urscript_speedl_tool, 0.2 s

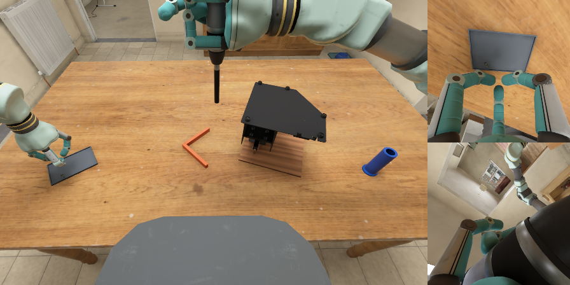R -73 104 318, -100 1 -1, 1 16 -99, 2, tips 0 0 136, -4 -3 82, 14 -16 79. L -484 526 364, 1 100 0, 34 0 94, 12, tips 0 14 133, 13 -7 132, -12 -7 132. Base. Camera 602, 0 77 63, 100 0 0

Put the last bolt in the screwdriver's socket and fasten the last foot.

speedl(in_tool([0.000, 0.000, 0.000, 0.00, 0.00, 0.00]), a=5) # right
rq_move(249) # right
set_thumb([0.000, 0.000, 0.000]) # right
set_index([0.000, 0.000, 0.000]) # right
set_middle([0.000, 0.000, 0.000]) # right
speedl(in_tool([0.031, -0.056, 0.053, 0.01, 0.04, -1.19]), a=5) # left
rq_move(233) # left
set_thumb([0.000, 0.000, 0.000]) # left
set_index([0.000, 0.000, 0.000]) # left
set_middle([0.000, 0.000, 0.000]) # left
set_base([0.000, 0.000, 0.00])
